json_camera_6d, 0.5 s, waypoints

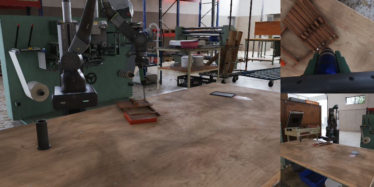R 17 -88 1524, 8 99 9, 32 -11 94, 36. Base. Camera 420, -1 -97 -23
{"arm": {"position": [0.017, -0.088, 1.524], "rotation": [-0.943, 0.042, 0.331, 0.325, -0.114, 0.939], "gripper": 0.036}, "base": [0.000, 0.000, 0.000]}

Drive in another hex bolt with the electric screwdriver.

{"arm": {"position": [0.019, -0.085, 1.520], "rotation": [-0.945, 0.014, 0.327, 0.322, -0.135, 0.937], "gripper": 0.026}, "base": [0.000, 0.000, 0.000]}
